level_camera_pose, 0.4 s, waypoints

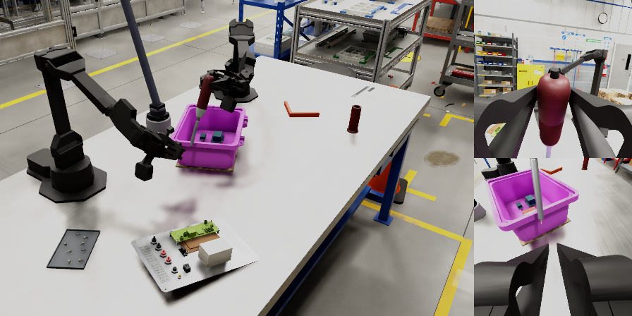R -156 708 1200, 46 61 64, 81 1 -59, 10. L -76 536 1335, -64 -15 -76, -77 -1 64, 35. Camera 852, 2 52 86, 100 -3 0
R461677550546561564581501441010 L481634584436485424423499564035

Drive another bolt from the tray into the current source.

R442688519539585536575494434010 L482626616434508425425499566025
